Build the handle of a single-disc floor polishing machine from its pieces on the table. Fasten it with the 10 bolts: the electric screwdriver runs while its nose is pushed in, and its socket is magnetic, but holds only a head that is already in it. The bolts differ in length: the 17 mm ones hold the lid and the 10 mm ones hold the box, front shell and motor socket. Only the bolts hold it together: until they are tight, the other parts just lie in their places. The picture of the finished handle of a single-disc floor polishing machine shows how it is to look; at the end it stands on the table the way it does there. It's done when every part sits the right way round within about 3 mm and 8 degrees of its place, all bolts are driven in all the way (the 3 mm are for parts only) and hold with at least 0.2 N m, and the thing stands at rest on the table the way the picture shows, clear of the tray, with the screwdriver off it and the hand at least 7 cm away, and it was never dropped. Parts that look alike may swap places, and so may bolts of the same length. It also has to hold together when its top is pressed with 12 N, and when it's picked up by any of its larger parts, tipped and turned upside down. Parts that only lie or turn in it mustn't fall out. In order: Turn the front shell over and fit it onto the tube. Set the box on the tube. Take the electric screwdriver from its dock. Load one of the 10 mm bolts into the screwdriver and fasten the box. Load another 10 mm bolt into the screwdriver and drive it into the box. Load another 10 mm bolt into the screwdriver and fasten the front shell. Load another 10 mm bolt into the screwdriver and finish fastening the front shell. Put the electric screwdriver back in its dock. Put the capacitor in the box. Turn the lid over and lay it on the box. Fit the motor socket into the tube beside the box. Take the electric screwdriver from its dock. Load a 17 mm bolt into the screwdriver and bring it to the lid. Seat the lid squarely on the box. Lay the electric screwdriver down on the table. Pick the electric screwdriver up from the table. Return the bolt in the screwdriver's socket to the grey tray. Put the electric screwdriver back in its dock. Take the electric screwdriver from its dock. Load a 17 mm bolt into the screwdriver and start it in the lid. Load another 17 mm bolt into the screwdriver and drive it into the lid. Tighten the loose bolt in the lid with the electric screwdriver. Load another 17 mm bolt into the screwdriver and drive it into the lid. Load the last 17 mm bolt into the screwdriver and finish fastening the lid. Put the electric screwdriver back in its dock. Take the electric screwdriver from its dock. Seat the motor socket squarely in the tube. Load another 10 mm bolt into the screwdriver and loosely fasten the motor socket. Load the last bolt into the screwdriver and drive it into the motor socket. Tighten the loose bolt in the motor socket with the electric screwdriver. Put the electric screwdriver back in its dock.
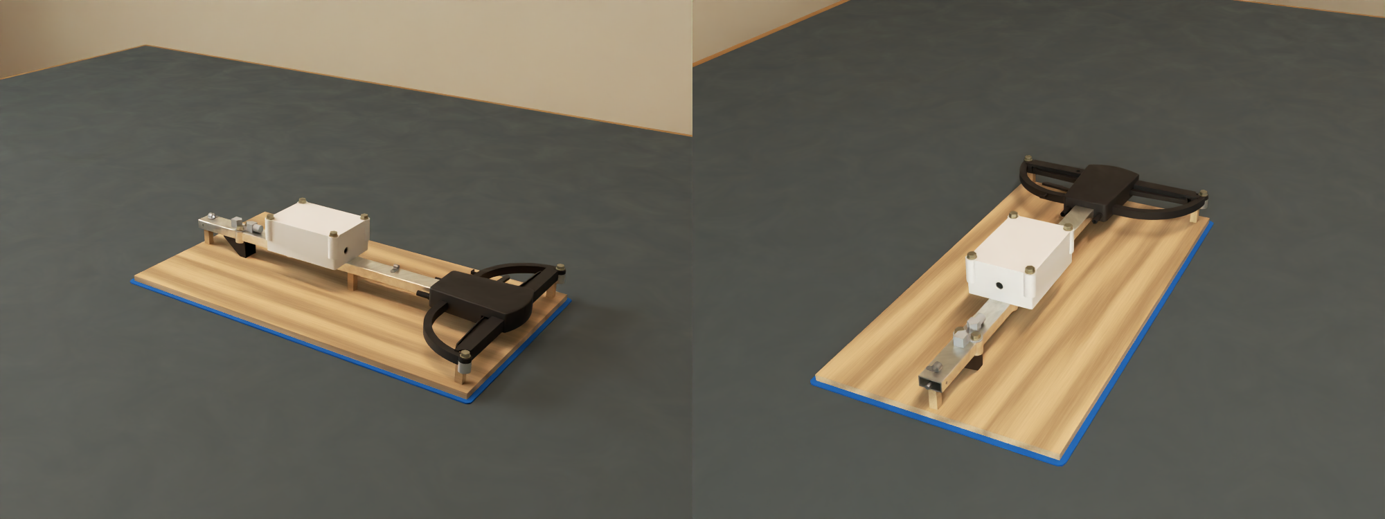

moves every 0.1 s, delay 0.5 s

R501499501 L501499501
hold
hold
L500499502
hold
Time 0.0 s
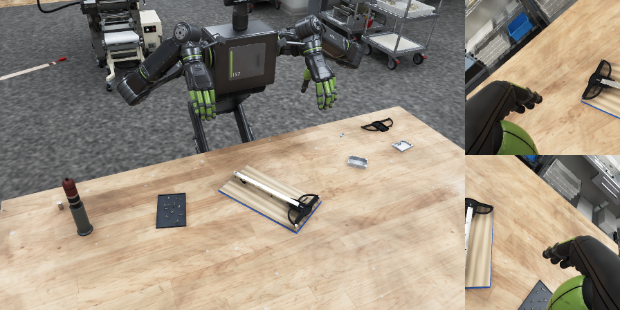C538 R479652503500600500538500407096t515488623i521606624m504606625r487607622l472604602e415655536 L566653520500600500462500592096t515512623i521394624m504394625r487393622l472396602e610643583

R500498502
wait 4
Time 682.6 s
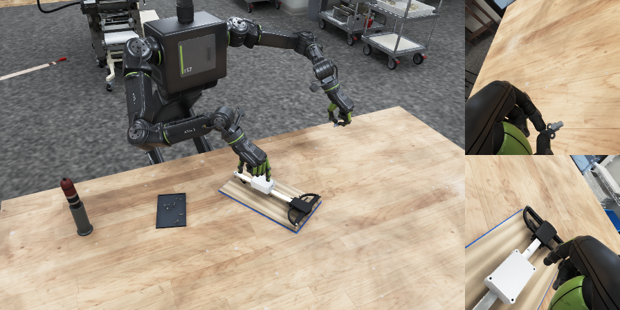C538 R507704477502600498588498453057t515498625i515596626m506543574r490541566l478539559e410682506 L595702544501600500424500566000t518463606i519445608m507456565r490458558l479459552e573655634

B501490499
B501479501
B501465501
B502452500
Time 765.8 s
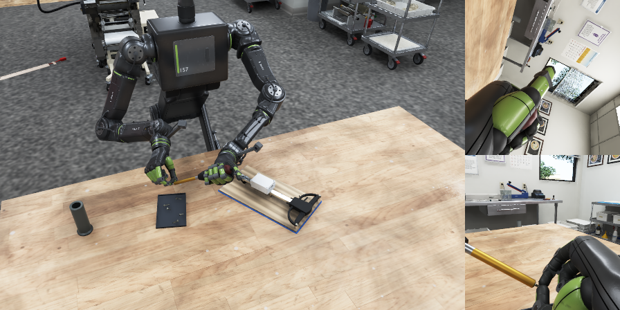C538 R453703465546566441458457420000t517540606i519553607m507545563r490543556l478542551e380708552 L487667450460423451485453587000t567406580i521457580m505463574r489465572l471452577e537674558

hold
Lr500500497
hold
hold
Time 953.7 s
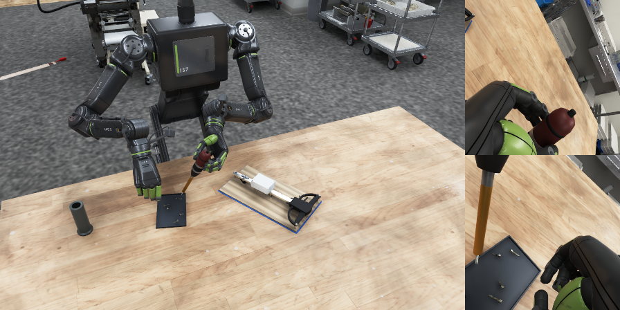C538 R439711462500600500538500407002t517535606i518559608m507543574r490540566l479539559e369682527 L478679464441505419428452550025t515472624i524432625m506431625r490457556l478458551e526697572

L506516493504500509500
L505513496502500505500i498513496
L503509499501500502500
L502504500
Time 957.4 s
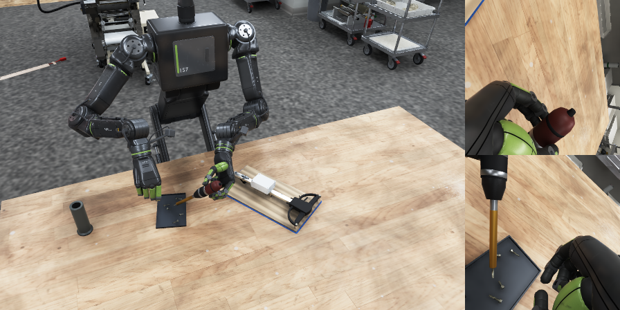C538 R439711462500600500538500407002t517535606i518559608m507543574r490540566l479539559e369682527 L483695456440498420446427542025t515472624i523432625m506431625r490457556l478458551e524699573

hold
hold
hold
hold
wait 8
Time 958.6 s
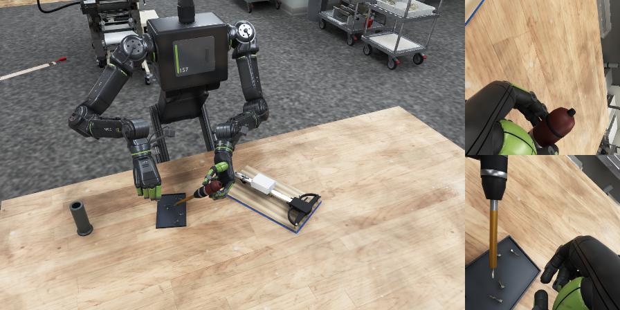C538 R439711462500600500538500407002t517535606i518559608m507543574r490540566l479539559e369682527 L483695456440498420446427542025t515472624i523432625m506431625r490457556l478458551e524699573

hold
hold
hold
hold
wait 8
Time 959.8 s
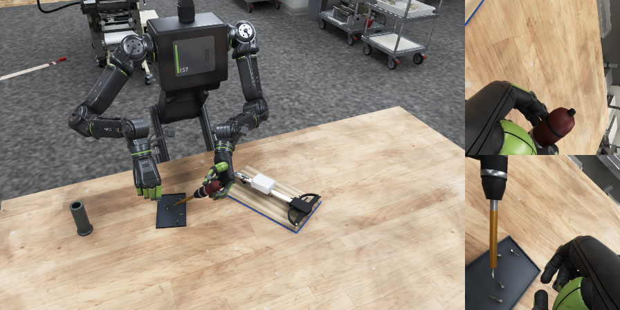C538 R439711462500600500538500407002t517535606i518559608m507543574r490540566l479539559e369682527 L483695456440498420446427542025t515472624i523432625m506431625r490457556l478458551e524699573

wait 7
L500499501
L499501501
L500503502
L500504502
L501504501
L501503501
L501502501
L502501500
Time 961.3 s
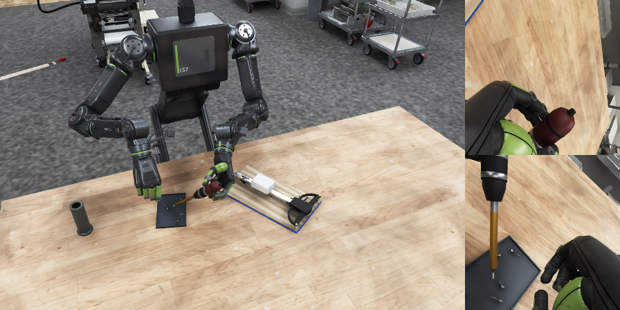C538 R439711462500600500538500407002t517535606i518559608m507543574r490540566l479539559e369682527 L483697456440498420446427542025t515472624i523432625m506431625r490457556l478458551e524699573

L502501500t504475491
L502500501e503497498
L502500501
L503500501
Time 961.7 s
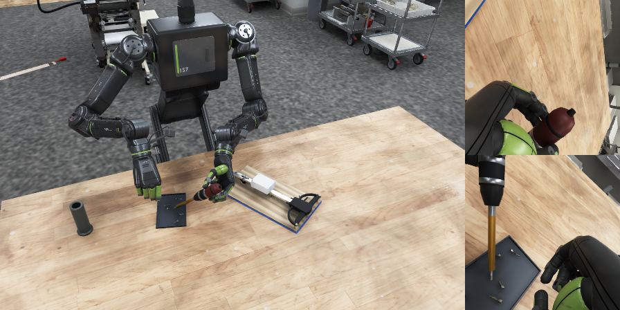C538 R439711462500600500538500407002t517535606i518559608m507543574r490540566l479539559e369682527 L483698456440498420446427542025t515472624i523432625m506431625r490457556l478458551e523700574

L503501501
L502501501
L502500501
hold
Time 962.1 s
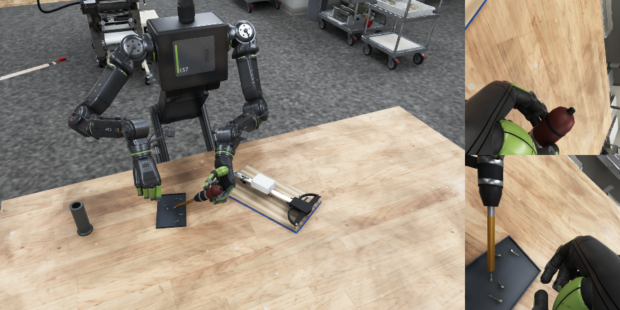C538 R439711462500600500538500407002t517535606i518559608m507543574r490540566l479539559e369682527 L484699455440498420446427542025t516472624i523432625m506431625r490457556l478458551e524699574

L501499501t502475491
hold
hold
hold
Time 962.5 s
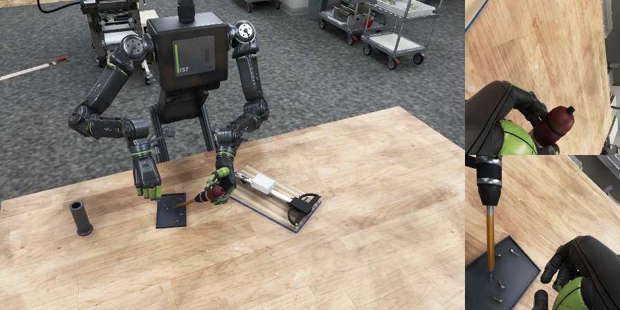C538 R439711462500600500538500407002t517535606i518559608m507543574r490540566l479539559e369682527 L484700455440498420446427542025t517472624i523432625m506431625r490457556l478458551e525699574

hold
hold
hold
Lt501475491
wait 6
Lt501475491
hold
hold
hold
Lt500475491
hold
hold
hold
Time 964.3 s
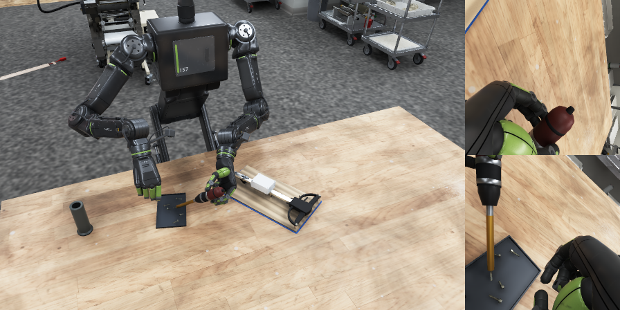C538 R439711462500600500538500407002t517535606i518559608m507543574r490540566l479539559e369682527 L485700455440498420446427542025t516472624i523432625m506432625r490457556l478458551e525699574

hold
hold
hold
hold
hold
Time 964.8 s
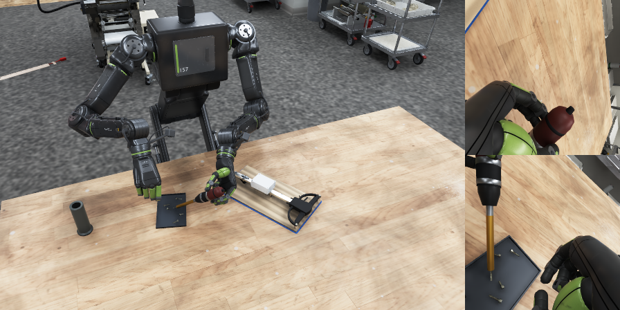C538 R439711462500600500538500407002t517535606i518559608m507543574r490540566l479539559e369682527 L485700455440498420446427542025t516472624i523432625m506431625r490457556l478458551e525699574

hold
hold
Lt500475491
hold
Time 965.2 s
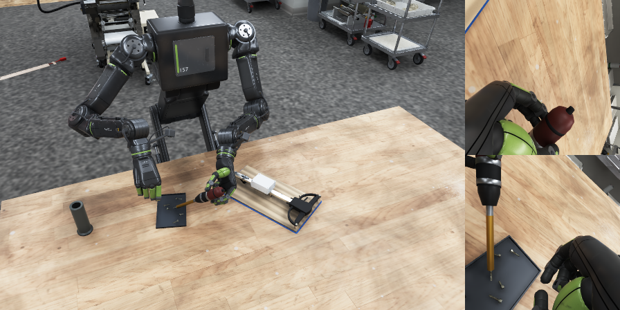C538 R439711462500600500538500407002t517535606i518559608m507543574r490540566l479539559e369682527 L485700455440498420446427542025t516472624i523432625m506431625r490457556l478458551e525699574

hold
hold
Li499513496
hold
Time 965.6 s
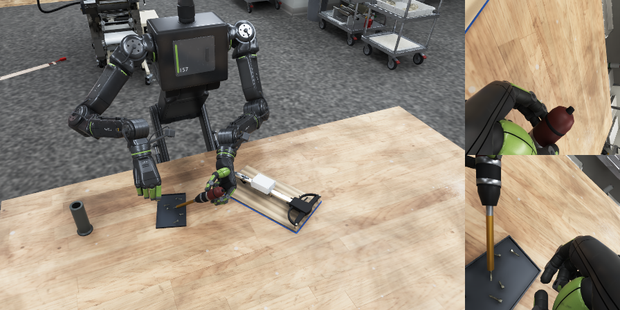C538 R439711462500600500538500407002t517535606i518559608m507543574r490540566l479539559e369682527 L485700455440498420446427542025t516472624i523432625m506431625r490457556l478458551e525699574

hold
hold
hold
hold
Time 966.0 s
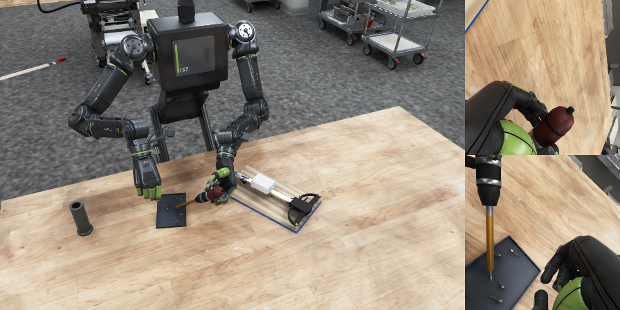C538 R439711462500600500538500407002t517535606i518559608m507543574r490540566l479539559e369682527 L485700455440498420446427542025t516472624i523432625m506431625r490457556l478458551e525699574

Lt500475491
hold
hold
hold
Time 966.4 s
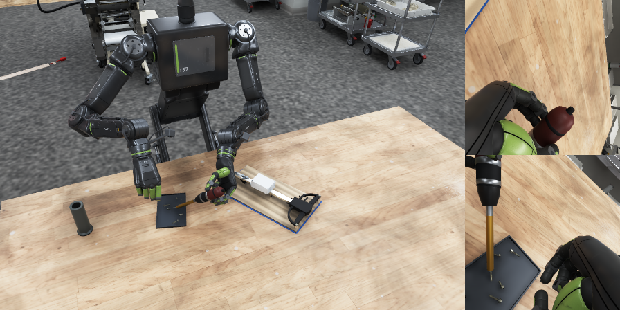C538 R439711462500600500538500407002t517535606i518559608m507543574r490540566l479539559e369682527 L485700455440498420446427542025t516472624i523432625m506431625r490457556l478458551e525699574

Lt499475491
hold
hold
hold
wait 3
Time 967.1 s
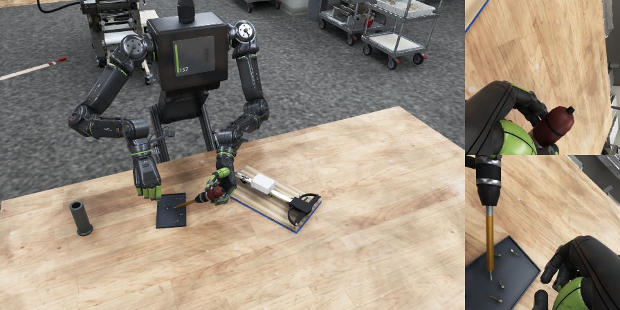C538 R439711462500600500538500407002t517535606i518559608m507543574r490540566l479539559e369682527 L485700455440498420446427542025t515472624i523432625m506431625r490457556l478458551e525699574

hold
hold
hold
hold
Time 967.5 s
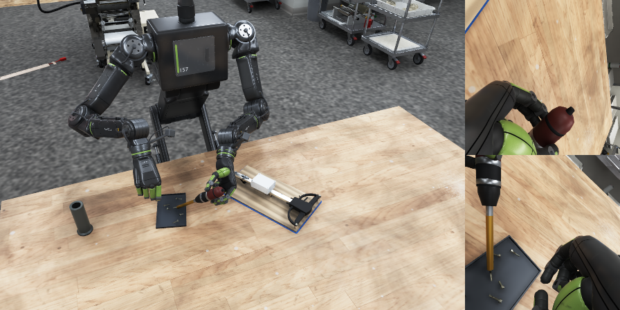C538 R439711462500600500538500407002t517535606i518559608m507543574r490540566l479539559e369682527 L485700455440498420446427542025t515472624i523432625m506431625r490457556l478458551e525699574

hold
hold
hold
hold
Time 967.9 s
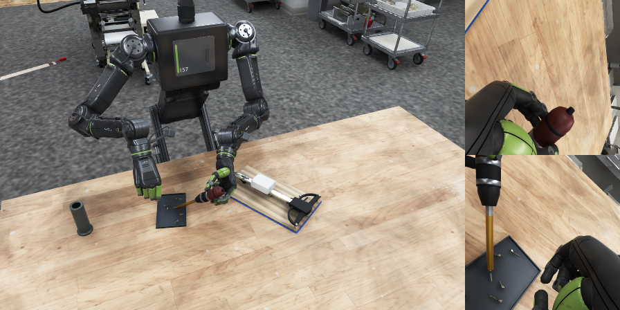C538 R439711462500600500538500407002t517535606i518559608m507543574r490540566l479539559e369682527 L485700455440498420446427542025t515472624i523432625m506431625r490457556l478458551e525699574

hold
hold
hold
hold
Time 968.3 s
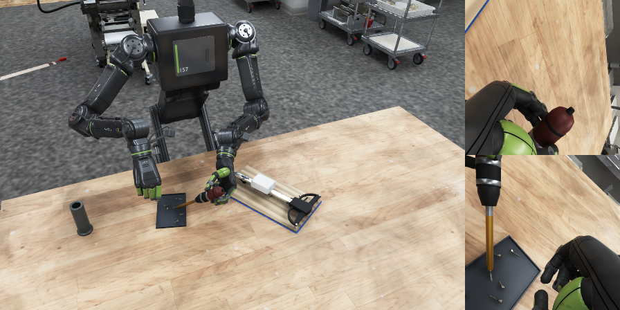C538 R439711462500600500538500407002t517535606i518559608m507543574r490540566l479539559e369682527 L485700455440498420446427542025t515472624i523432625m506431625r490457556l478458551e525699574

Lt501475491
hold
hold
hold
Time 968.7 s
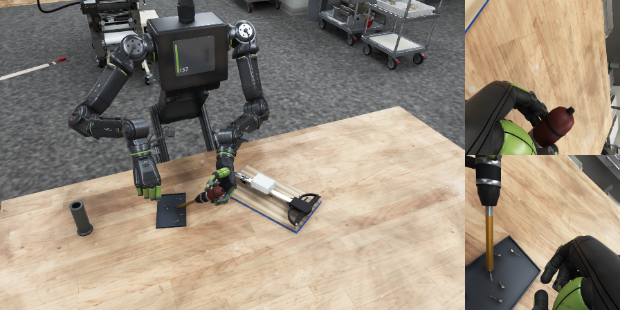C538 R439711462500600500538500407002t517535606i518559608m507543574r490540566l479539559e369682527 L485700455440498420446427542025t515472624i523432625m506431625r490457556l478458551e525699574

hold
hold
hold
hold
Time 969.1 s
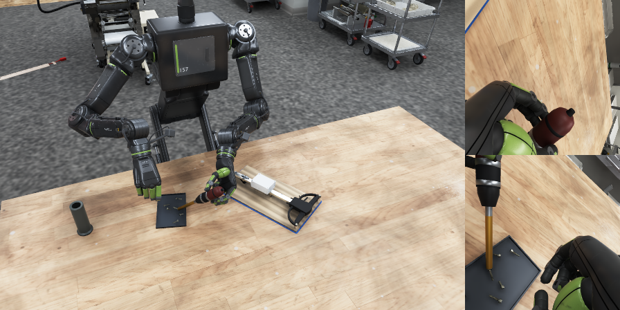C538 R439711462500600500538500407002t517535606i518559608m507543574r490540566l479539559e369682527 L485700455440498420446427542025t514472624i523432625m506431625r490457556l478458551e525699574

hold
hold
Lt502475492
hold
Lt502475491
Li499512497
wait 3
Lt503476491
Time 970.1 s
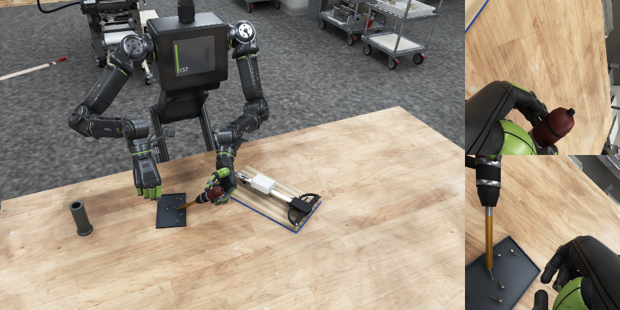C538 R439711462500600500538500407002t517535606i518559608m507543574r490540566l479539559e369682527 L485700455440498420446427542025t514472624i523432625m506431625r490457556l478458551e525699574

hold
hold
hold
hold
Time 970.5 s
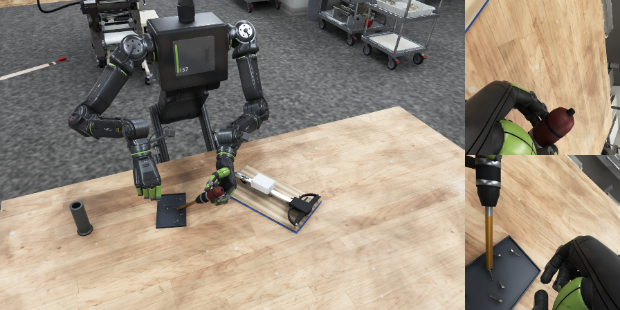C538 R439711462500600500538500407002t517535606i518559608m507543574r490540566l479539559e369682527 L485700455440498420446427542025t514472624i524432625m506431625r490457556l478458551e525699574

hold
hold
hold
hold
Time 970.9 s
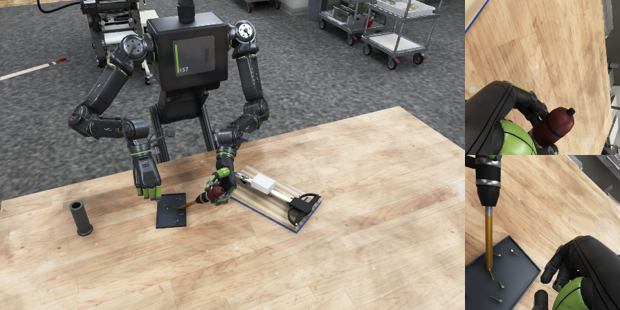C538 R439711462500600500538500407002t517535606i518559608m507543574r490540566l479539559e369682527 L485701455440498420446427542025t515472624i524432625m506431625r490457556l478458551e525699574

hold
hold
hold
hold
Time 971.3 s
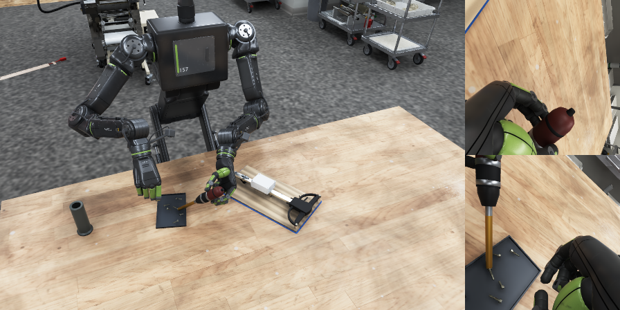C538 R439711462500600500538500407002t517535606i518559608m507543574r490540566l479539559e369682527 L485700455440498420446427542025t515472624i524432625m506431625r490457556l478458551e525699574

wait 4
Lt503476492
hold
Lm499514495
hold
Li499513496
Lt504475491
L501498501
L502498500
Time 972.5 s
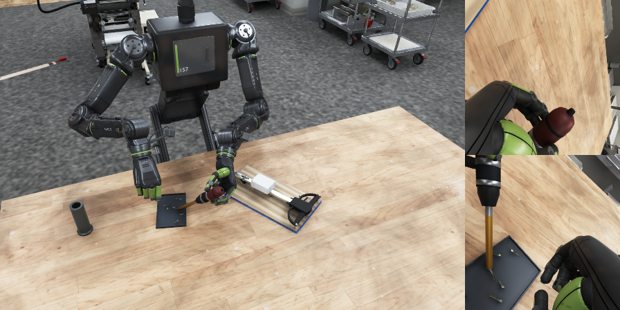C538 R439711462500600500538500407002t517535606i518559608m507543574r490540566l479539559e369682527 L485701455440498420446427542025t515472624i524432625m506431625r490457556l478458551e525699574

L504498499
L505497499
L507495499
L508493499
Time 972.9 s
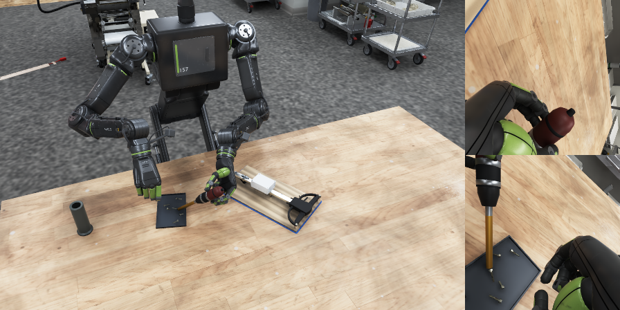C538 R439711462500600500538500407002t517535606i518559608m507543574r490540566l479539559e369682527 L485701455440498420446427542025t515472624i524432625m506431625r490457556l478458551e525699574

L510490498i498512497
L511488497
L514486496
L511485498499500498500i498513496
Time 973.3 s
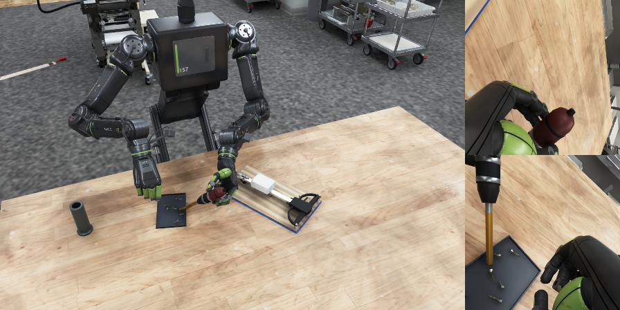C538 R439711462500600500538500407002t517535606i518559608m507543574r490540566l479539559e369682527 L487700454440498420445427542025t515472624i524432625m506431625r490457556l478458551e526698573

L502483504498500494500
L492480509496500489500e502499499
L486480513495500487500
L484480514494500486500
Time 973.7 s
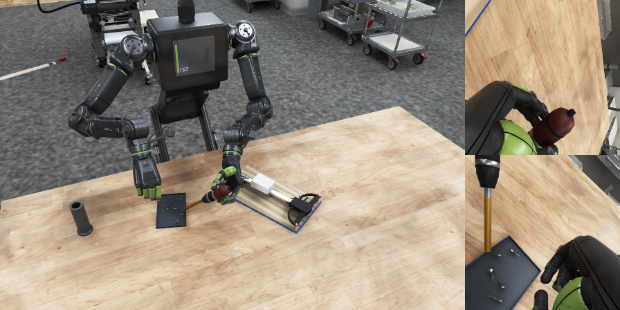C538 R439711462500600500538500407002t517535606i518559608m507543574r490540566l479539559e369682527 L491696452440498420446428542025t515472624i524432625m506431625r490457556l478458551e529696572

L483481514494501486500
L483482513494501485500t505475491
L483482513494500485500
L483481513494500486500e498496496
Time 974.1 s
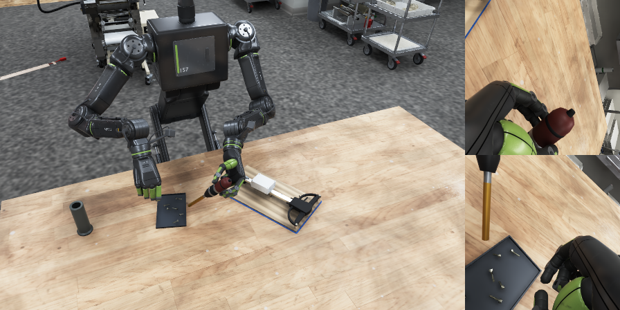C538 R439711462500600500538500407002t517535606i518559608m507543574r490540566l479539559e369682527 L488688456441503420434440546025t515472624i523432625m506431625r490457556l478458551e530696571

L484480514494501486500
L486480514494501485500
L485481514494500485500t503475491m500513495
L484480514494500486500
